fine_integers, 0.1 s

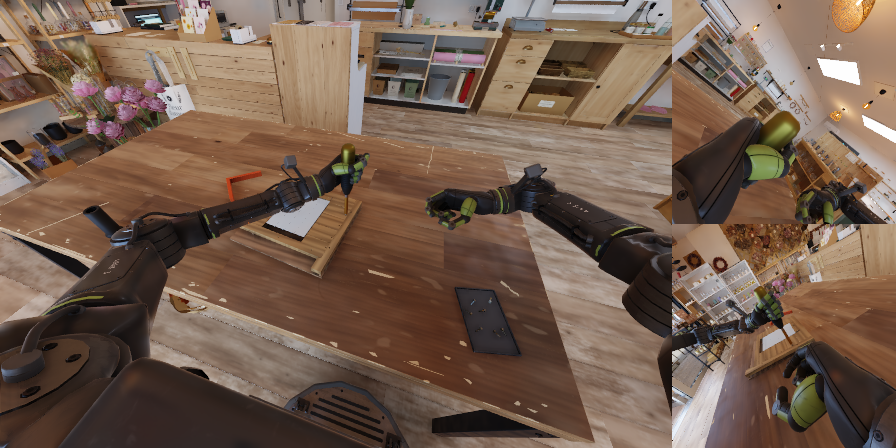R 534 -93 137, -70 57 -42, 63 78 0, 5, tips 17 32 107, 18 62 108, 6 43 74, -10 40 66, -21 39 59. L 603 80 213, 7 -99 8, -98 -9 -19, 0, tips 37 -65 102, 20 -35 72, 5 -33 72, -9 -29 69, -21 -28 67. Base. Head 17 47. Camera 101 24 535, 65 20 -73, 29 -96 0
53396,-9302,13651,-6739,-19205,-4349,511,1740,3250,10666,1819,6188,10780,607,4334,7392,-1011,4044,6624,-2137,3942,5946,60260,8017,21316,11161,-12490,14455,0,3664,-6486,10217,1963,-3487,7239,522,-3344,7235,-890,-2871,6925,-2051,-2774,6749,0,0,0,2937,8160

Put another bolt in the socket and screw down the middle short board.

53371,-9311,13662,-6743,-19205,-4347,514,1745,3324,10579,1817,6169,10770,578,4371,7386,-1018,4041,6544,-2083,3947,5892,60284,8025,21777,11215,-12552,14414,47,3328,-7419,9570,2106,-4189,5290,525,-4365,5259,-973,-4182,4737,-2147,-3965,4858,8,-12,-1,2924,8161
